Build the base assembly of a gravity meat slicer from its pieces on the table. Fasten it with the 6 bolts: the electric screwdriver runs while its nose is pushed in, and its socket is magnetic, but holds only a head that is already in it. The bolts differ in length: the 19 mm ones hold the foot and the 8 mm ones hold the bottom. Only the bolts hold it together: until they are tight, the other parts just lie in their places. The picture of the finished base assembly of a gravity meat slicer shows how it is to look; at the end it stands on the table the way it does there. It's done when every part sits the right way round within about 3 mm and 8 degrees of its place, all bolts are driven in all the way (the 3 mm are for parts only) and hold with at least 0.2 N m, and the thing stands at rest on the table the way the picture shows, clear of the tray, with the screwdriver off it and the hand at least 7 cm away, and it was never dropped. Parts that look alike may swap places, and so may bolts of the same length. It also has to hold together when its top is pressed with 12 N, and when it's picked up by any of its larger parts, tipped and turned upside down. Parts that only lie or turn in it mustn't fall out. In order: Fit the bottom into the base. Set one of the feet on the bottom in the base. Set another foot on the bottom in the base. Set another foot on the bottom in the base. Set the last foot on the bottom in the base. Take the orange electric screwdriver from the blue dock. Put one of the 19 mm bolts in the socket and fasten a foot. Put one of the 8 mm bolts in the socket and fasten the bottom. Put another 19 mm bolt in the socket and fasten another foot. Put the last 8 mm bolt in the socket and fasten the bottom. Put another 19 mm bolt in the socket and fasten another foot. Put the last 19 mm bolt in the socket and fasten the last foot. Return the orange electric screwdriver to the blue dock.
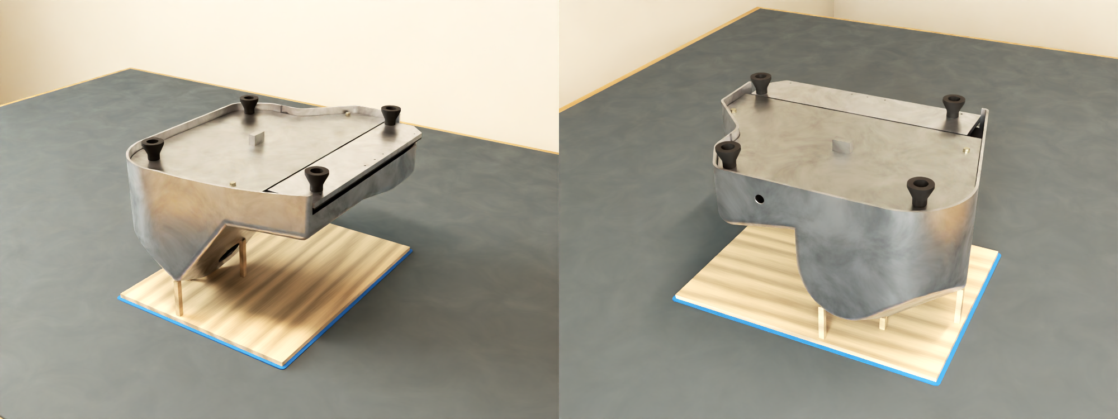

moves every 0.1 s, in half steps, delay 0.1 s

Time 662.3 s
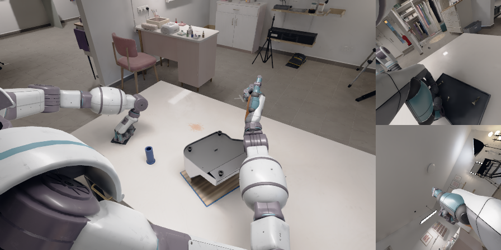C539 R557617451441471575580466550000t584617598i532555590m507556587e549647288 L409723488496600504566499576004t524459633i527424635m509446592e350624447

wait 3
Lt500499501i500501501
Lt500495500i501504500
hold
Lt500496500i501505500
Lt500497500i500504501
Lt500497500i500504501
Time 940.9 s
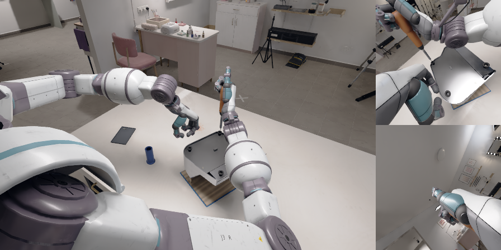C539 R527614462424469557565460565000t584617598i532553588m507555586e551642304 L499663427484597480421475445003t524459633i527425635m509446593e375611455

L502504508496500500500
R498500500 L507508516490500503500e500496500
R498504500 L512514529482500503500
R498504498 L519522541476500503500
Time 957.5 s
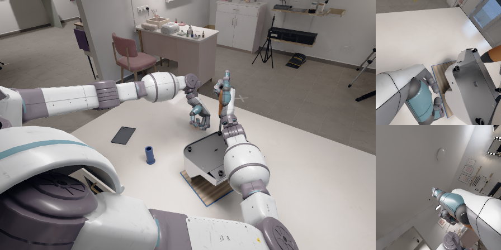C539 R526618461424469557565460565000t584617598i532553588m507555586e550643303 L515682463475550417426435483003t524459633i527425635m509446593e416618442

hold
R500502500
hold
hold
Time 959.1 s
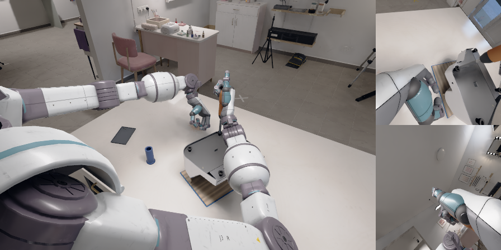C539 R526618461424469557565460565000t584617598i532553588m507555586e550643304 L515682463475550417426435483003t524459633i527425635m509446593e416618442

hold
hold
hold
hold
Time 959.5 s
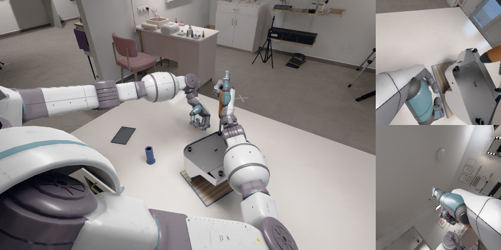C539 R526618461424469557565460565000t584617598i532553588m507555586e550643304 L515682463475550417426435483003t524459633i527425635m509446593e416618442

hold
hold
hold
hold
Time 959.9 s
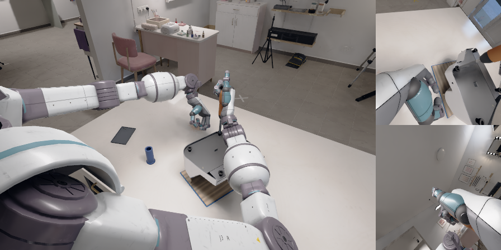C539 R526618461424469557565460565000t584617598i532553588m507555586e550643304 L515682463475550417426435483003t524459633i527425635m509446593e416618442

hold
hold
hold
hold
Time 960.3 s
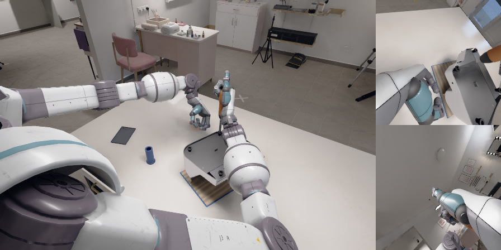C539 R526618461424469557565460565000t584617598i532553588m507555586e550643304 L515682463475550417426435483003t524459633i527425635m509446593e416618442

hold
hold
hold
hold
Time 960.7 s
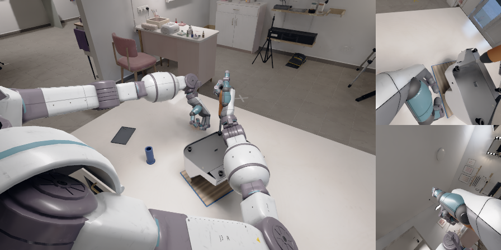C539 R526618461424469557565460565000t584617598i532553588m507555586e550643304 L515682463475550417426435483003t524459633i527425635m509446593e416618442

hold
hold
hold
hold
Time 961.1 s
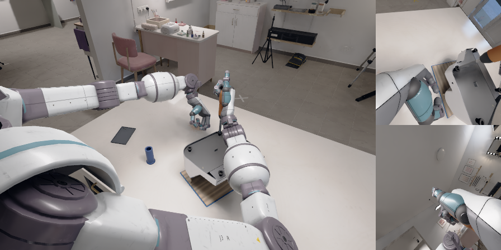C539 R526618461424469557565460565000t584617598i532553588m507555586e550643304 L515682463475550417426435483003t524459633i527425635m509446593e416618442

hold
hold
hold
hold
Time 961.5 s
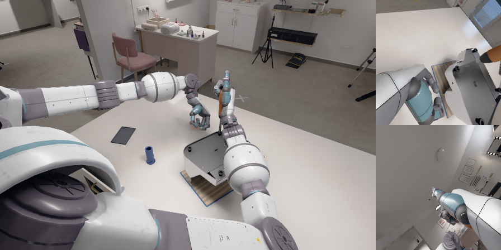C539 R526618461424469557565460565000t584617598i532553588m507555586e550643304 L515682463475550417426435483003t524459633i527425635m509446593e416618442

hold
R498500500
R500504500
R500510498
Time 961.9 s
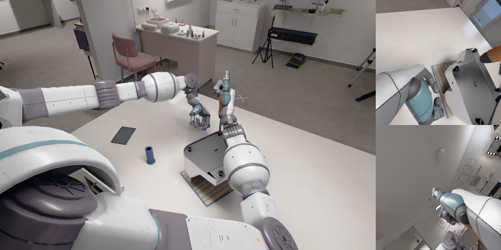C539 R526618461424469557565460565000t584617598i532553588m507555586e550643304 L515682463475550417426435483003t524459633i527425635m509446593e416618442

R500510498
R498510500
hold
hold
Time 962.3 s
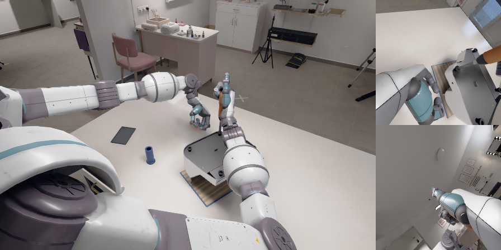C539 R526621461424469557565460565000t584617598i532553588m507555586e549644303 L515682463475550417426435483003t524459633i527425635m509446593e416618442

R500500498
hold
R500500500
hold
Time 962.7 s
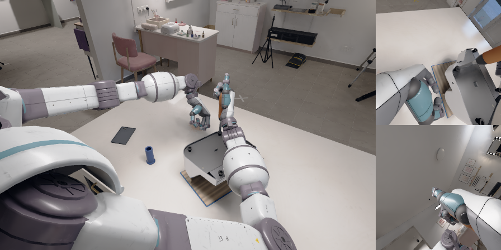C539 R526621461424469557565460565000t584617598i532553588m507555586e549644303 L515682463475550417426435483003t524459633i527425635m509446593e416618442

R500500502
hold
R498500498
hold
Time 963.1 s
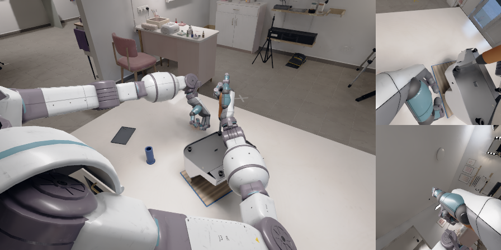C539 R526621461424470557565460565000t584617598i532553588m507555586e549644304 L515682463475550417426435483003t524459633i527425635m509446593e416618442

R502500500
R502498502
hold
R498498500
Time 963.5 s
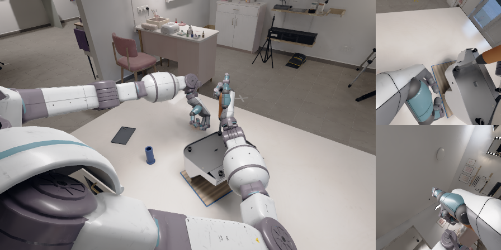C539 R526621461424470557564460565000t584617598i532553588m507555586e549644304 L515682463475550417426435483003t524459633i527425635m509446593e416618442

hold
R500498498
hold
R500500500
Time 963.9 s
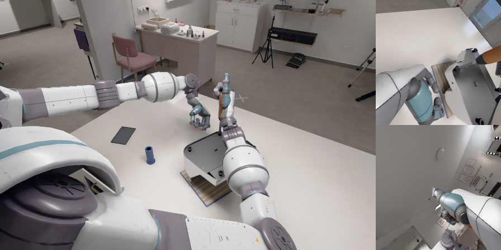C539 R526621461424470557565460565000t584617598i532553588m507555586e549644303 L515682463475550417426435483003t524459633i527425635m509446593e416618442

hold
hold
hold
hold
